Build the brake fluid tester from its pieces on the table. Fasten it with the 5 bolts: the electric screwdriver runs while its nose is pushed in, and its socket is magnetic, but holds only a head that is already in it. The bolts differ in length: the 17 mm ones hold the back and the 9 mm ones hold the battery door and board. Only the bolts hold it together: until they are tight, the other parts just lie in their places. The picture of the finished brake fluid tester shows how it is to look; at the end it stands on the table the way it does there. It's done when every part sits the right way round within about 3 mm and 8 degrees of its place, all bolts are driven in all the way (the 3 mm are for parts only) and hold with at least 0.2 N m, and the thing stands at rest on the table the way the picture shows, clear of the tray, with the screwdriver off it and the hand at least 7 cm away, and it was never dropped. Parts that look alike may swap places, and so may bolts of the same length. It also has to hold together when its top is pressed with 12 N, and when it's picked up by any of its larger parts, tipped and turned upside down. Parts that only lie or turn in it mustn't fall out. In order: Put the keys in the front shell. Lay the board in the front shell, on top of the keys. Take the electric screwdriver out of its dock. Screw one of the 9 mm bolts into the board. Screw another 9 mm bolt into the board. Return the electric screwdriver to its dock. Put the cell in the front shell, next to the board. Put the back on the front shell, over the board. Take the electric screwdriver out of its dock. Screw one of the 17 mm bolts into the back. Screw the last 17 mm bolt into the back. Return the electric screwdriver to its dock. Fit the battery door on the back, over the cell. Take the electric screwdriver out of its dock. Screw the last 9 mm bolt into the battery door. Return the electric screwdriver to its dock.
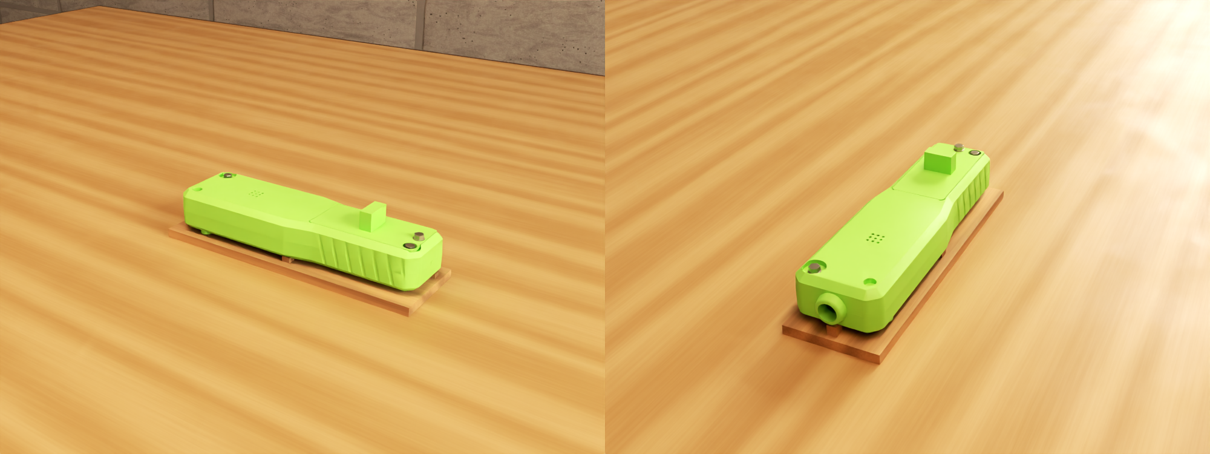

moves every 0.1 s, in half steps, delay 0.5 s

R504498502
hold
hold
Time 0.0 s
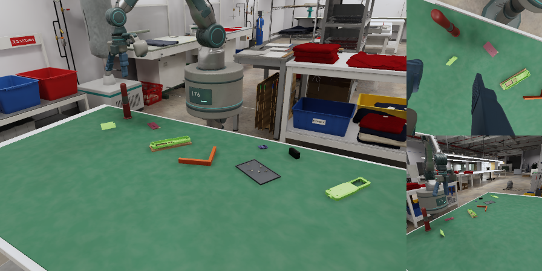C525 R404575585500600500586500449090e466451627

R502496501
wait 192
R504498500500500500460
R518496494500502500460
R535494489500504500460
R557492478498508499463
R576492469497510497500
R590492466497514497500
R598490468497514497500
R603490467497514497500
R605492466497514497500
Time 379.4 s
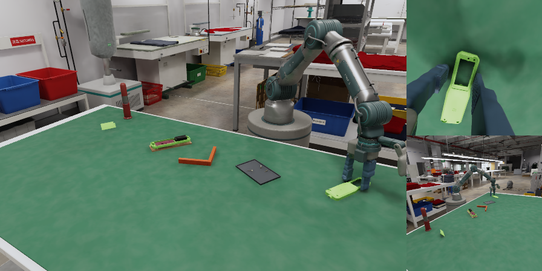C525 R630643448504599490546489412051e610528533

R499502502
R499496502
hold
hold
hold
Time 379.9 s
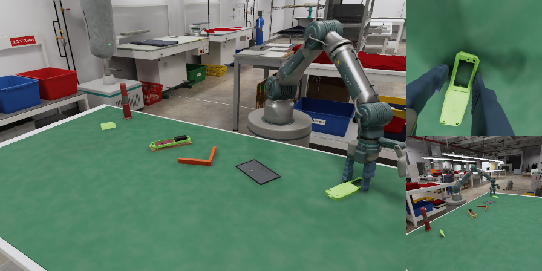C525 R630643448504599490546489412051e611528533

hold
hold
hold
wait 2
R500498504
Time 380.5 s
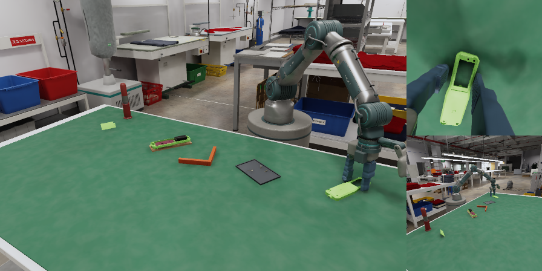C525 R630643448504599490546489412051e611528533

R500498506501500498486
hold
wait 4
R499494502
R499488502
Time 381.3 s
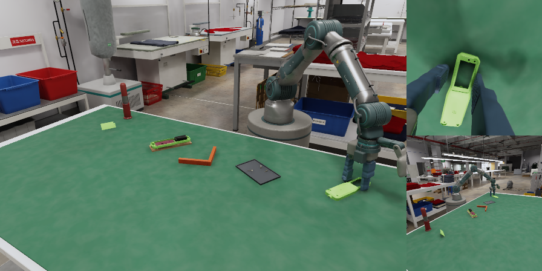C525 R630643448505599491546489412041e610528533

R497478503
R497466503
R497458503
R501462503
R501474503
R501486503
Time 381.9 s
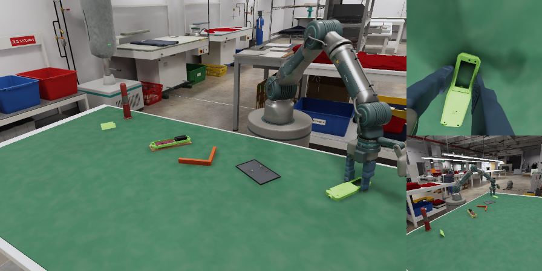C525 R630642448505599491546489412041e610527534

hold
hold
hold
hold
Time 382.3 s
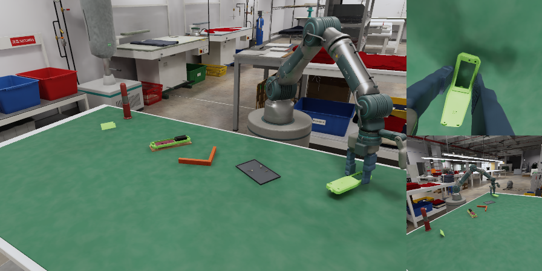C525 R630635448505599491546489412041e610525536

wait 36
R498496504
R488496508
R472496514499502502500
R449494522
R432494532
R418494541
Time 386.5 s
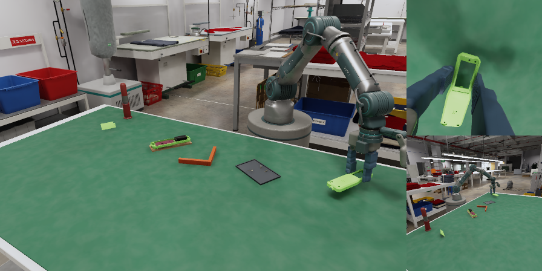C525 R630635448505599491546489412041e610524536

R411494547500502500500
R407496550
R408498553502502501500
R405500551
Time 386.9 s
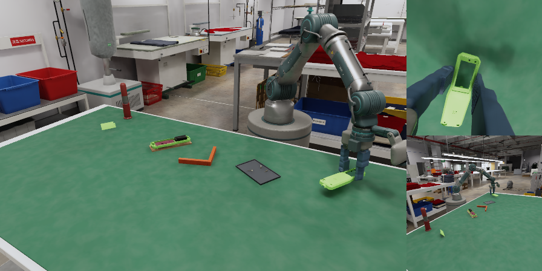C525 R621634452505599490545489411041e606521540

R399496549502502501500
R399492549
R401492549501502503500
R404492548501502503500
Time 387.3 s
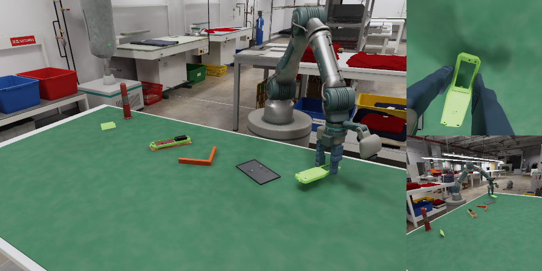C525 R603634462505599490544489411041e597515546

R404494548
R404494548502502501500
R403494550
R402492548501502503500
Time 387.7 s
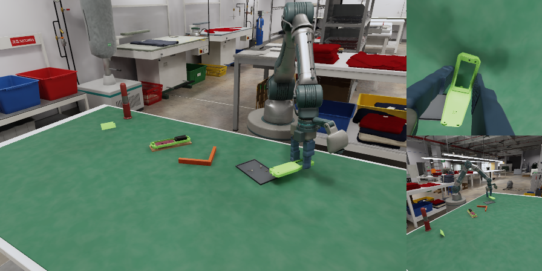C525 R583634471505599491543489410041e589511553

R402492548499502502500
R406494547
R408496548502502501500
R408494548
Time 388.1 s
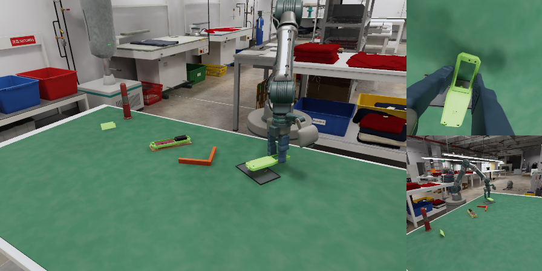C525 R563633481505599491542490410041e581509558

R404494548501504503500
R402494548
R401496549
R402500548502502501500
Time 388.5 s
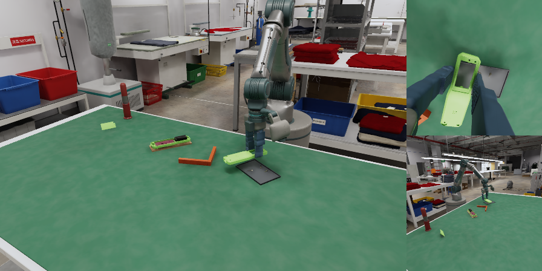C525 R544632490505599491541489409041e574508563

R402500548
R404498548
R407494550501502503500
R406494547
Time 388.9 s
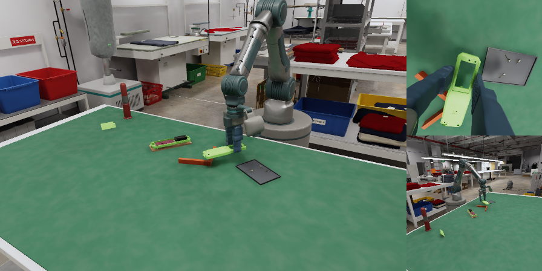C525 R524631500505599491540490409041e566509566

R402494541
R403496539
R410494543502502501500
R429496540
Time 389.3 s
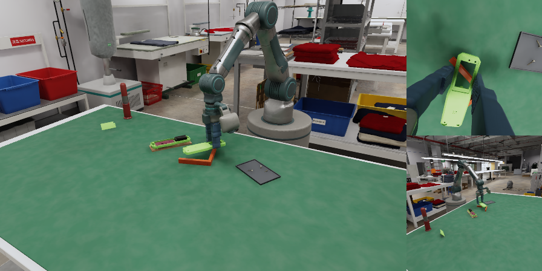C525 R504631510505599491539490408041e557511569

R447498532499502502500
R465498522
R479498515
R489496506
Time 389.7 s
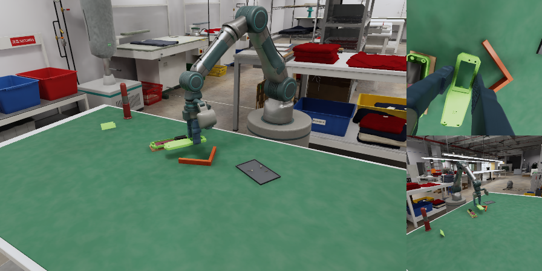C525 R484631518505600492538490408041e547516571

hold
hold
hold
hold
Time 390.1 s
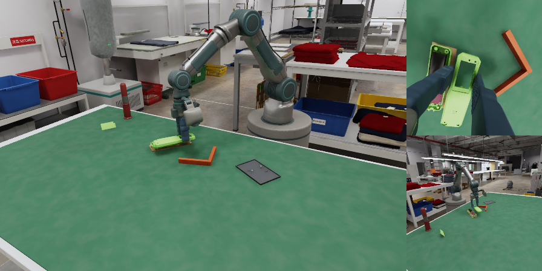C525 R476631524505599491537490408041e542518572

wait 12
R500498511498500499500
R498496525494500498500
R490494544489502495500
R485492557484500496500
R483498556487500495500
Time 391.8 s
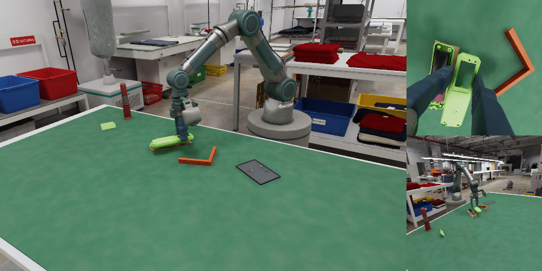C525 R475631524504600491537490408041e542518572

R487502547489500495500
R493508527
R498512514
R500510504500500500500
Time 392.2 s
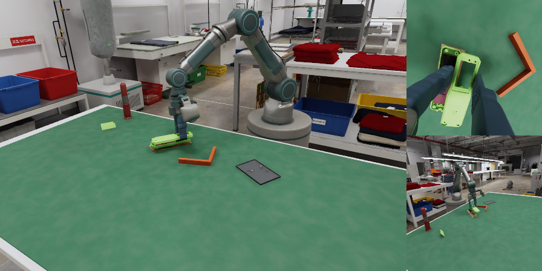C525 R473630531507599484536483408041e541517578

R502502501
hold
hold
hold
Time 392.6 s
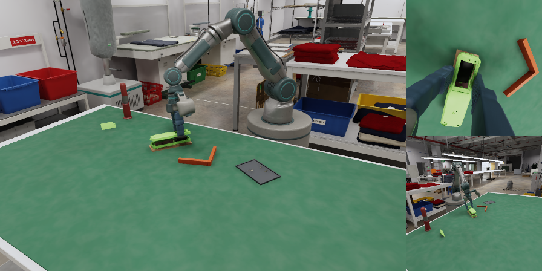C525 R471632538509597479536477410041e538517582

hold
hold
R502500501
R502504501
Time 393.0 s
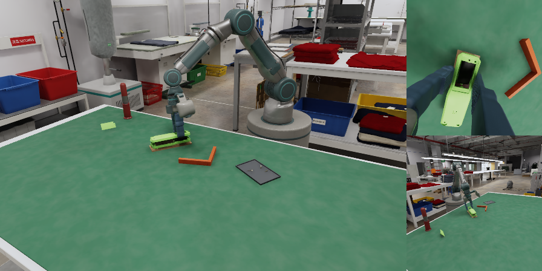C525 R471633538510597479536477410041e538518582

R504508502
R504508500
R505504498
R506502496501500503500
R503500497507500505500
R503502499511500505500
R499502497513500505500
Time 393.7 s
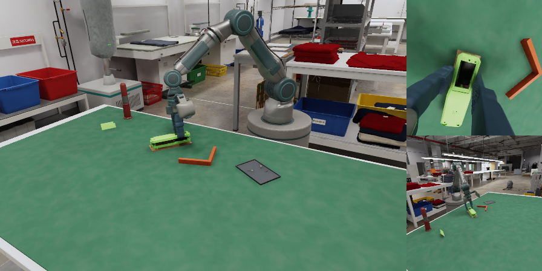C525 R471634538510597479536477410041e537518581

R499502497513500505500
R499500497511500505500
R501500498507500503500
R501500498506500502500
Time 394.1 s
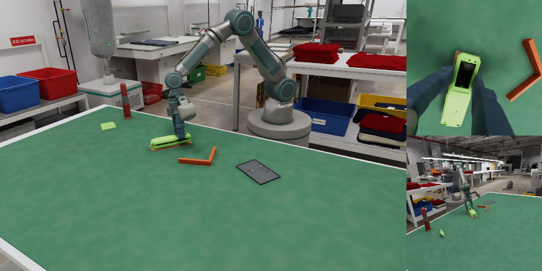C525 R471636537508598482536480409041e538518580

R500502500
R502502501
R502502501
R502500501
